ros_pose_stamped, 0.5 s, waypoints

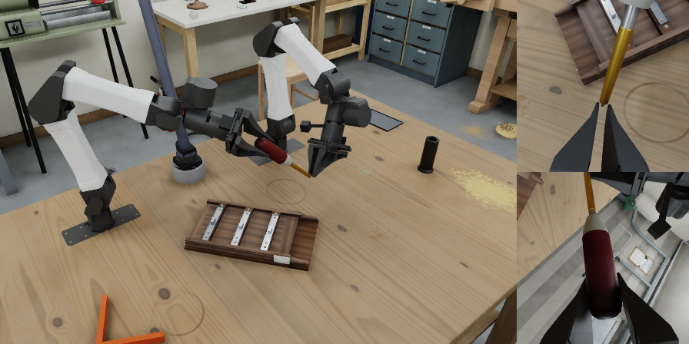R 321 62 235, 72 65 -25, -40 68 62, 35. L 336 204 110, 26 -46 -85, -97 -10 -24, 11. Camera 1027 -464 782, -67 47 -58, 59 81 -2
right_pose: {position: {x: 0.3215, y: 0.0623, z: 0.2346}, orientation: {x: -0.016, y: 0.791, z: 0.400, w: 0.463}}
right_gripper: {position: 0.0348}
left_pose: {position: {x: 0.3363, y: 0.2039, z: 0.1098}, orientation: {x: 0.694, y: -0.665, z: 0.264, w: 0.080}}
left_gripper: {position: 0.0109}

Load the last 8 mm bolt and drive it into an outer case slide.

right_pose: {position: {x: 0.3184, y: 0.0407, z: 0.2323}, orientation: {x: -0.069, y: 0.816, z: 0.343, w: 0.461}}
right_gripper: {position: 0.0299}
left_pose: {position: {x: 0.3401, y: 0.1975, z: 0.1241}, orientation: {x: 0.604, y: -0.748, z: 0.267, w: 0.065}}
left_gripper: {position: 0.0088}
